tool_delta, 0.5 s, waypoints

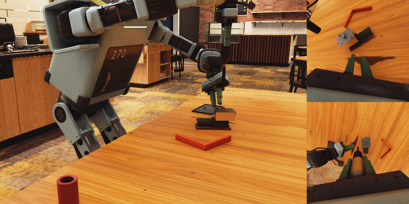R 270 56 1156, -1 100 0, 4 0 -100, 32. L 257 299 1202, -5 69 -73, -67 52 53, 18. Base. Camera 369, 0 24 97, 100 1 0

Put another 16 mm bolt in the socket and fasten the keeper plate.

R500501500500500499468 L486531472471488587500 B500500500
